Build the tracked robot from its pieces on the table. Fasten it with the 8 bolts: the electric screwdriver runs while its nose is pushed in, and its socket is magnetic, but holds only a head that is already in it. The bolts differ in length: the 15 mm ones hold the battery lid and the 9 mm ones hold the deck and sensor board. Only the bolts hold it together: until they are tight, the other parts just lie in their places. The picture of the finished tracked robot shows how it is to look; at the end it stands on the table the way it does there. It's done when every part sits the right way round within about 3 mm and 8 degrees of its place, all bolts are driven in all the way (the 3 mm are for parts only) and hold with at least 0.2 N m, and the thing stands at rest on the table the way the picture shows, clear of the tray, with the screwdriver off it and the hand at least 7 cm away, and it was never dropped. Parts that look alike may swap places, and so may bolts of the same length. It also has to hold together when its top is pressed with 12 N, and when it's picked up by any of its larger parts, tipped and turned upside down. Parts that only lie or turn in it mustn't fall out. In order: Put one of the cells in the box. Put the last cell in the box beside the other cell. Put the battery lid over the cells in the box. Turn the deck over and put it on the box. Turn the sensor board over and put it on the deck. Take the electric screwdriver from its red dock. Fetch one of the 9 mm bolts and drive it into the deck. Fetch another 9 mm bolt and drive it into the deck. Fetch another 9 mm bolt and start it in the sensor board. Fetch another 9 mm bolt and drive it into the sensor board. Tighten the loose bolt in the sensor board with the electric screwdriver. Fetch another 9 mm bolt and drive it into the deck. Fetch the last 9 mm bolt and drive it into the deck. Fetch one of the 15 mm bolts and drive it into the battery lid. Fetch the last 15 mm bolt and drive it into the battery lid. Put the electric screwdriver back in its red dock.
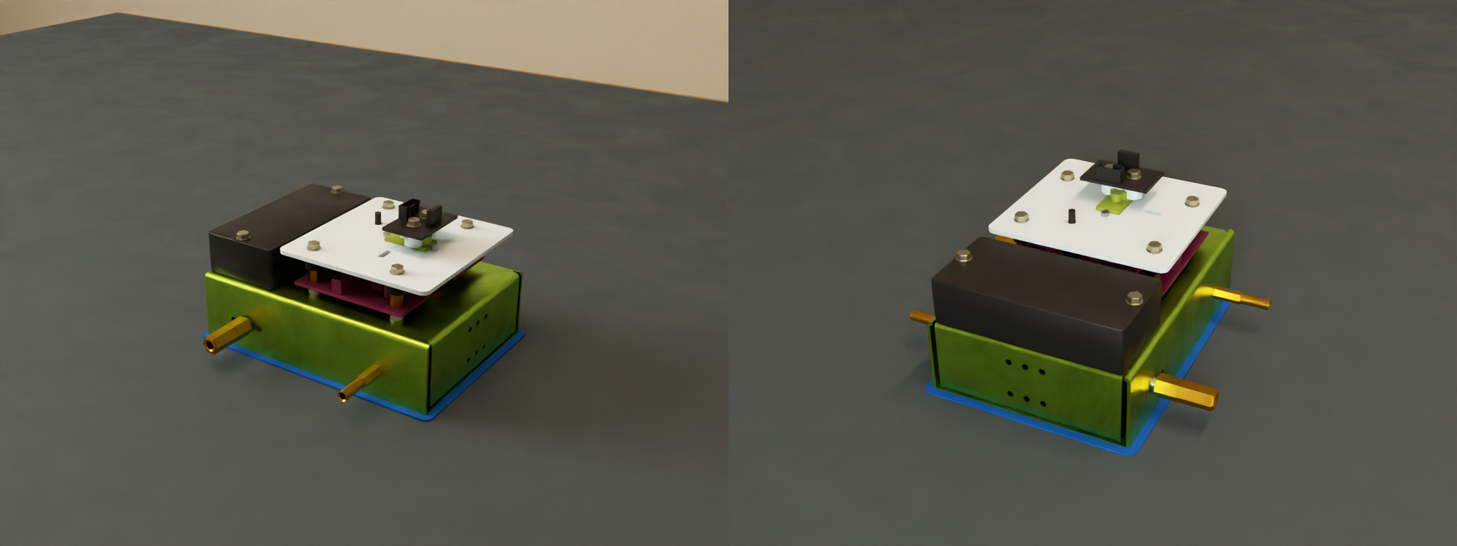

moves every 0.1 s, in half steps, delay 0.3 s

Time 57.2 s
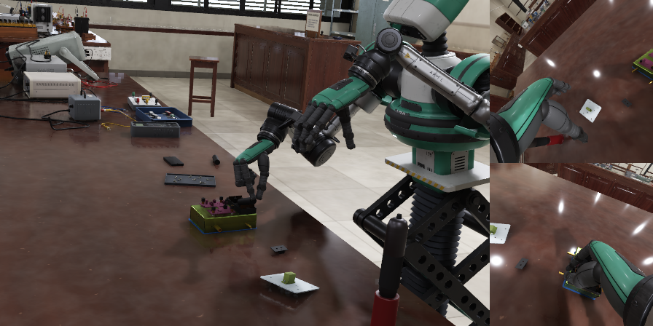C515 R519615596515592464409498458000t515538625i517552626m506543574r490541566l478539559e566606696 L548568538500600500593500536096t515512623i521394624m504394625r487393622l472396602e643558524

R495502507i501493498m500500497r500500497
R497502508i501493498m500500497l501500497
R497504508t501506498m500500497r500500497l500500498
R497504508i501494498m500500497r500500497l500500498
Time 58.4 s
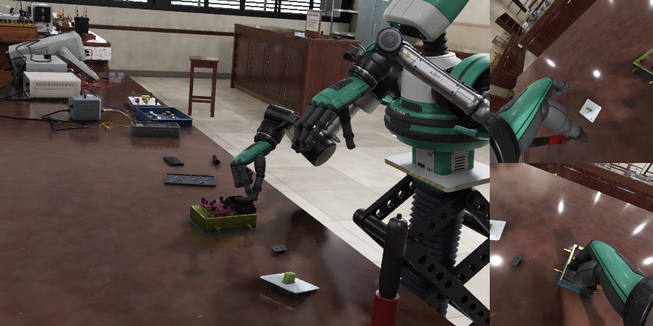C515 R517617600515592464409498458000t515540625i517551625m506544567r490541560l479541554e566606699 L548568538500600500593500536096t515512623i521394624m504394625r487393622l472396602e643558524

R500508500m500500499
R500508500
R500500500
hold
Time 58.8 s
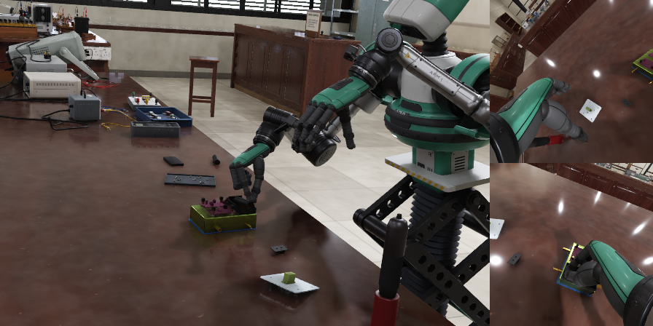C515 R517618601515592464409498458000t515540625i517551625m506544567r490541559l479541554e567607700 L548568538500600500593500536096t515512623i521394624m504394625r487393622l472396602e643558524

hold
hold
hold
hold
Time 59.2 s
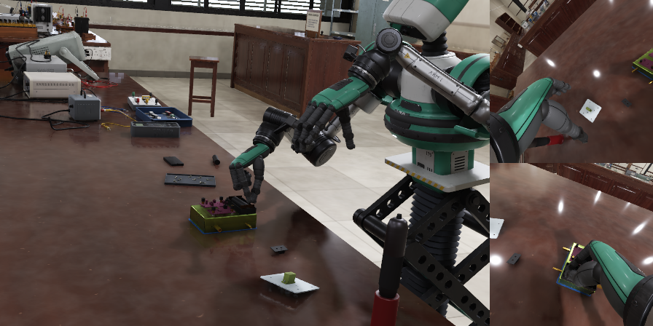C515 R516619601515592464409499458000t515540625i517551625m506544566r490541559l479541554e567607700 L547568538501600500593500536096t515512623i521394624m504394625r487393622l472396602e643558524

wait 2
R500500503
R500502503
R498504504
R498506504
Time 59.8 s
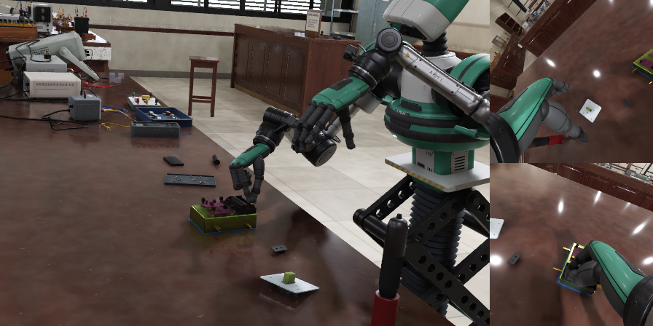C515 R517619601515592464409498458000t515540625i517551625m506544566r490541559l479541554e567607700 L548568538500600500593500536096t515512623i521394624m504394625r487393622l472396602e643558524

R498506504
R498504504
R498506504i501493498
R498506504i501494498
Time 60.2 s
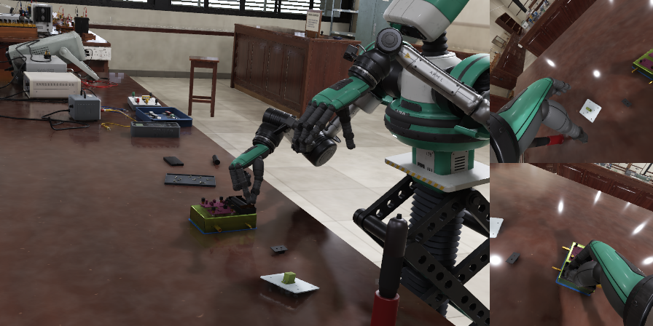C515 R516619602515592464409498458000t515540625i517551625m506544566r490541559l479541554e567607701 L548568538500600500593500536096t515512623i521394624m504394625r487393622l472396602e643558524

R497506506t501506498i501495498
Rt500505499i500499500m500499503r500500501l500499501
R500502503t500504499i500501500m500499505r500499503l500499503
R501502501m500499505r500499504l500499504
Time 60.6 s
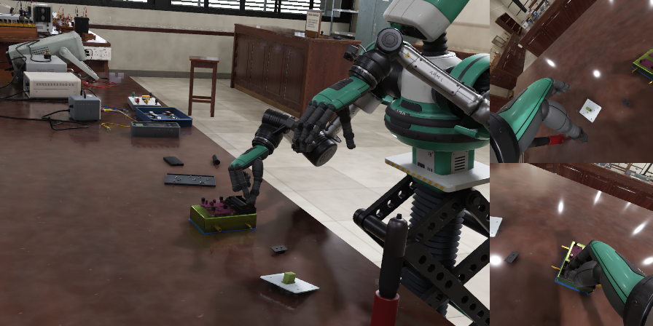C515 R516620602515592464409498458000t515539625i517549625m506544566r490541559l479541554e567607701 L548568538500600500593500536096t515512623i521394624m504394625r487393622l472396602e643558524

R501504501t500505499i500499500m500500504r500499504
Rt500504499m500500503l500499502
Rt501506499i501496499
Rt501507498i501493498m500500498r500501499l501500499
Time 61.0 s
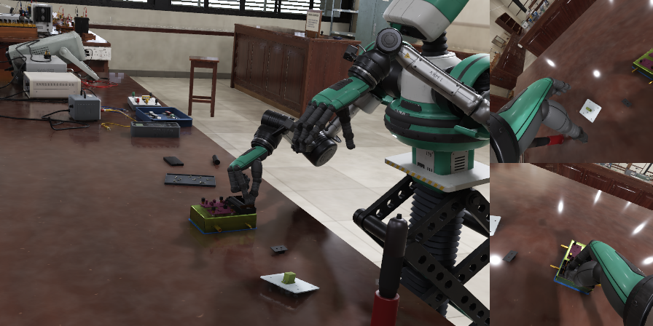C515 R516621603515592464409498458000t515540625i517551625m506543570r490541562l478540556e568607702 L548568538500600500593500536096t515512623i521394624m504394625r487393622l472396602e643558524

Rm500500497r500500497l501501498
Rm500500497
Rm500500498r500500498l500500498e523516478
Rl500500499
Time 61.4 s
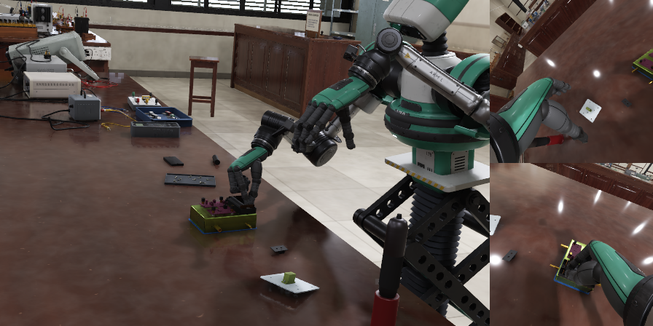C515 R516621603515592464409498458000t515541625i517552626m506543572r490541564l479539558e568607702 L548568538500600500593500536096t515512623i521394624m504394625r487393622l472396602e643558524

R501500499
hold
Rt501506498
R500500500
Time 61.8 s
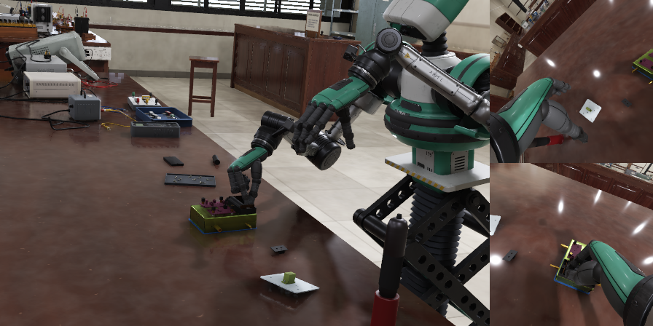C515 R516621603515592464409499458000t515542625i516552626m506543569r491541561l479540556e571610699 L548568538500600500593500536096t515512623i521394624m504394625r487393622l472396602e643558524

R500496500t501505498i501494498
R497484503t500501499i500499499m500500502r499500502l500500501
R493476510t501498500i500502500m500500504r499500503l500499503
R484476518t500491500i498512501m500500505r500501503l500499504
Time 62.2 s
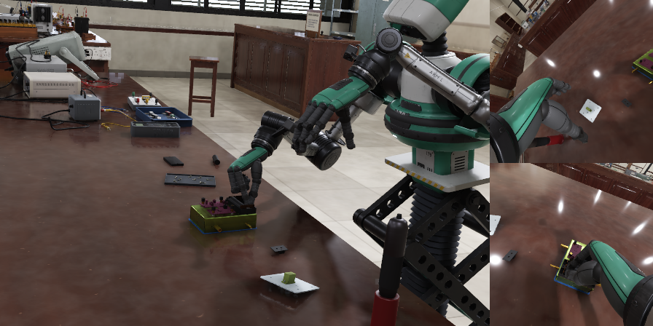C515 R516621603515592464409498458000t515541625i517552626m507543569r491541561l479540555e571609699 L548568538500600500593500536096t515512623i521394624m504394625r487393622l472396602e643558524

R478482523t500496500i499504500r500500502
R475484529t500493500i499507500r500500502
R475486529t500498500i500501499
R473484530t500493500i499507500
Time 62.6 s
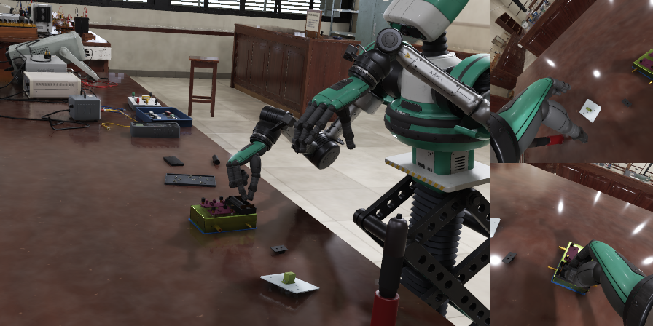C515 R514618605515592464409498458000t515538625i516555626m507543573r490541564l479539558e569608700 L548568538500600500593500536096t515512623i521394624m504394625r487393622l472396602e643558524

R476486527t500498500i499503500
R479488525t500493500i499507500
R487492518t500489500i500511500
R494496508t500485500i500515500
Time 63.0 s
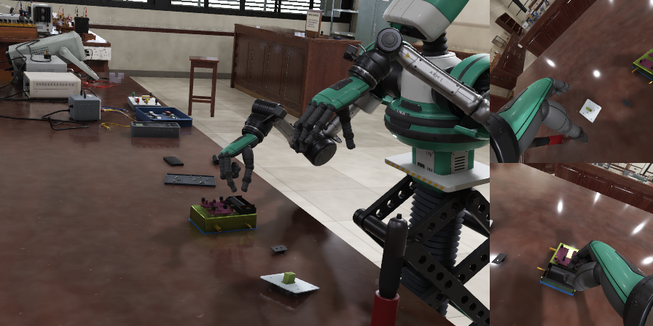C515 R508614612515592464409498458007t515531625i515563626m507543574r490541566l479539560e566606704 L548568538500600500593500536096t515512623i521394624m504394625r487393622l472396602e643558524

hold
hold
hold
hold
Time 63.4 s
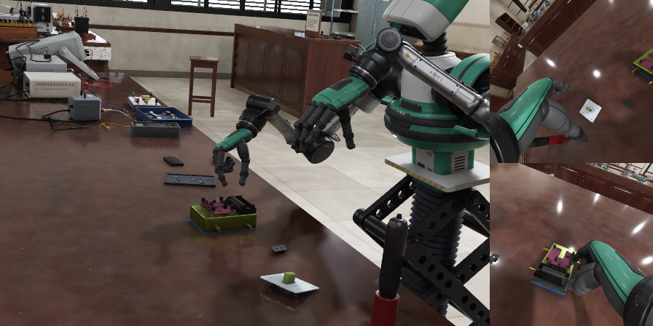C515 R505613615515592464409498458023t515521625i515573626m507543574r490541566l479539560e566606705 L548568538500600500593500536096t515512623i521394624m504394625r487393622l472396602e643558524

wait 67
Rt501501500i500499500
R500498497501494501500
R500498494501482504500t500502500
R499498493501474507500t500503500i500497500
R499500493503468509500t501510499i501490499m500500498r500500499l500500499
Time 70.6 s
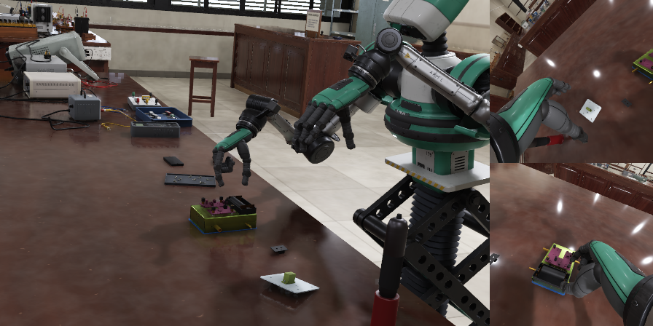C515 R505613615515592464409498458031t515515625i515579626m507543574r490541566l479539560e566606705 L548568538500600500593500536096t515512623i521394624m504394625r487393622l472396602e643558524

R500500492504464510500t501518497i502483497m500500497r500500497l501500497
R502500490504464510500t502526493i503475493m500500497
R502500490504464510500t500515496i501486496m500500497r500500497l501501497
R502500490504464510500t499490503i498509503m500500503r500500503l500500502
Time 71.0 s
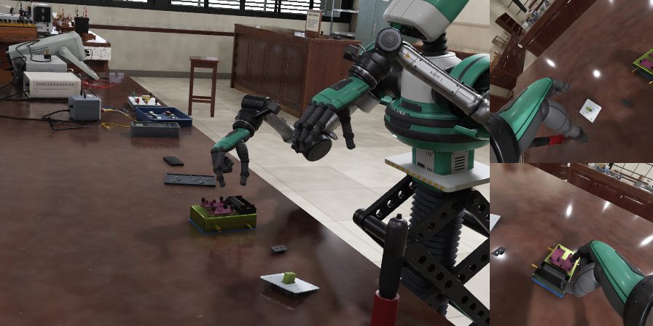C515 R505613613517594470420495440021t516522624i516572625m507543573r490541565l479539559e562603705 L548568538500600500593500536096t515512623i521394624m504394625r487393622l472396602e643558524

R502500490503464509500t498484505m500500502r500500502l500500502
R502498490503464509500t499489503i498510503
R500498492504464510500m500500501r500500501l500500501
R500498489504464510500t500502500
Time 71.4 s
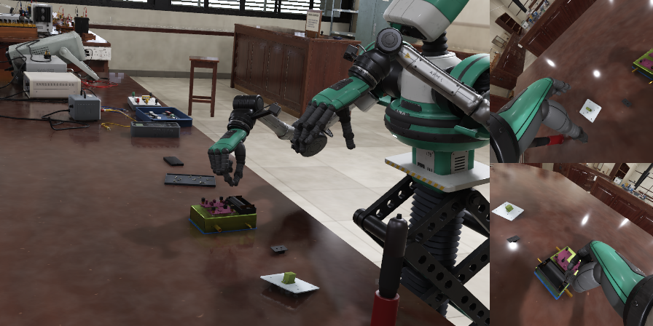C515 R506613611517596476437492423000t516537621i517557622m507543571r490540563l479539557e559601704 L548568538500600500593500536096t515512623i521394624m504394625r487393622l472396602e643558524

R500500489503464509500t500504500i500499500
R503500489504464507500t501511498i501492498m500500499r500500499l500500499
R502500490505466509500t501517496i502485496m500500497r500500497l501500497
R502500490504466510500t502524491i503478492
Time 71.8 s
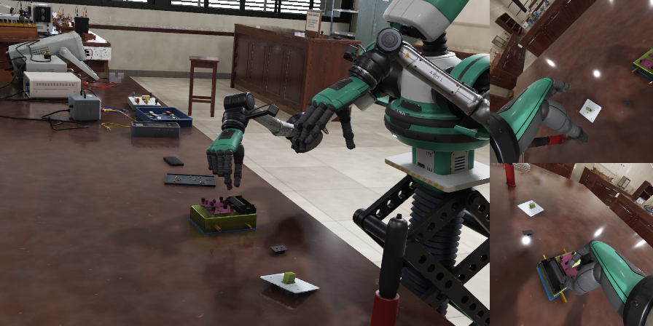C515 R506613610516597483460491409014t515526624i515567625m507543574r490540565l479539559e555597702 L548568538500600500593500536096t515512623i521394624m504394625r487393622l472396602e643558524

R502500490504464510500t501516494i502486495m500500497r500500497l501501497
R502498490504464510500t502514494i503487495m500500497r500500497l501500498
R503498492504464510500t501509497i501491497m500500497l500500498
R505500490503464509500t502514494i502486494m500500497r500500497l500500498
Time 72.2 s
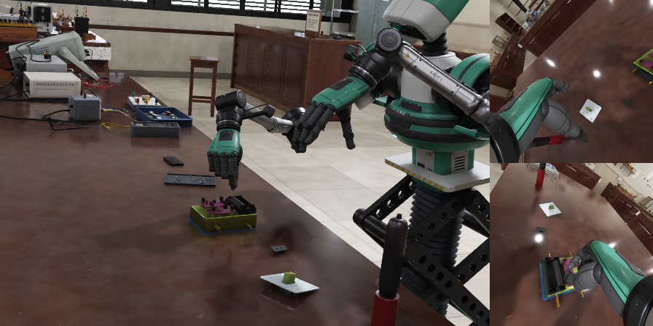C515 R506614607512599491489492401000t516543620i517554621m507543571r490540563l479539557e551592696 L548568538500600500593500536096t515512623i521394624m504394625r487393622l472396602e643558524

R503500492503464509500t501511496i500489496m500500497l500500498
R503500492505464509500t502516493i503485493m500500497r500501497l500501498
R502502490505466509500t501512495i502488495m500500497r500501497l500501498
R502504490503468509500t502517493i503484493m500500497
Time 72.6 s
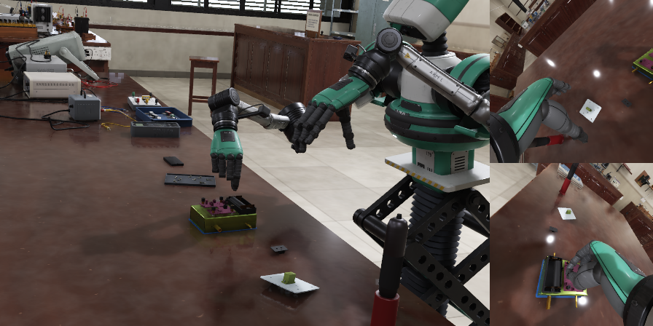C515 R506613606508600495513494401000t516544621i517553622m507543568r490540560l479539554e549588692 L548568538500600500593500536096t515512623i521394624m504394625r487393622l472396602e643558524

R502512493501476507500t503518492i503482492m500501498r500501498l500501499
R500520497t503518492l500501499
R500518500501498501500t503519492i504481491m500501499r499502499
Rt503519491
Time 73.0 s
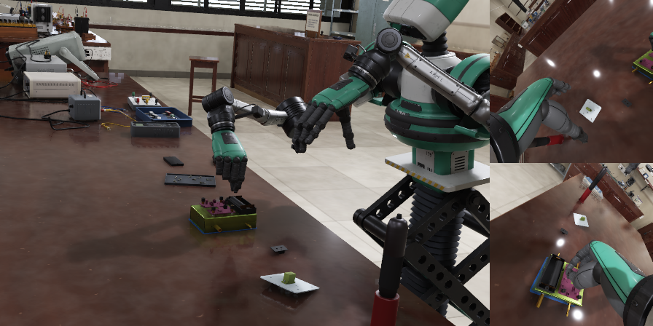C515 R506614604501600499540499409000t515544621i517553623m507544564r490541557l479541552e547583685 L548568538500600500593500536096t515512623i521394624m504394625r487393622l472396602e643558524

Ri504480490
Rt503520490
hold
hold
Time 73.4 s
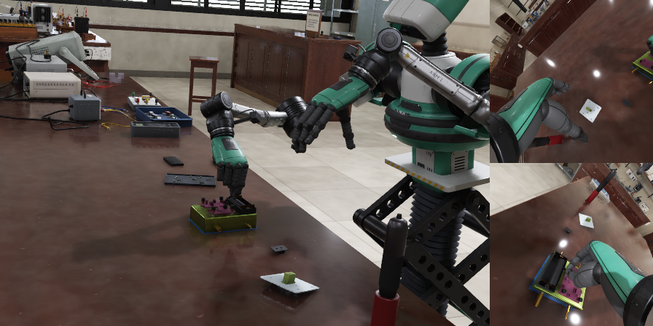C515 R506617603500600500543500410000t515545622i517553623m507545563r490543556l478541551e547583685 L548568538500600500593500536096t515512623i521394624m504394625r487393622l472396602e643558524

R500502500t503520491
R500504500
R501506499
R501508499
R501508499i504479490
R500508500
R503506500t503520490
